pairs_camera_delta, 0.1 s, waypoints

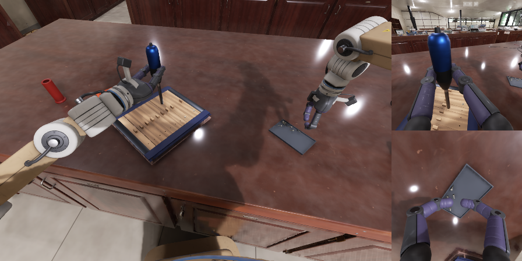R 404 -27 643, 0 64 77, -31 73 -60, 12, tips 0 -14 130, 0 14 131. L -97 -175 509, 50 -62 60, 86 37 -34, 21, tips 0 -9 150, 0 -46 156. Base. Head -8 50. Camera 543, 0 -64 -77

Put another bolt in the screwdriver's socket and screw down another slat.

R: position x=+1 y=+0 z=+0 grip=+1 thumb thumb_x=+0 thumb_y=-1 thumb_z=+0 index index_x=+0 index_y=+0 index_z=+0 | L: position x=+1 y=+0 z=-1 rotation rx=+0.1 ry=-0.1 rz=+0.1 grip=-15 thumb thumb_x=+1 thumb_y=-53 thumb_z=-49 index index_x=-1 index_y=+72 index_z=-17 | base forward=+1 left=+0 turn_left=+6.0 | head pan=+0.1 tilt=+0.0
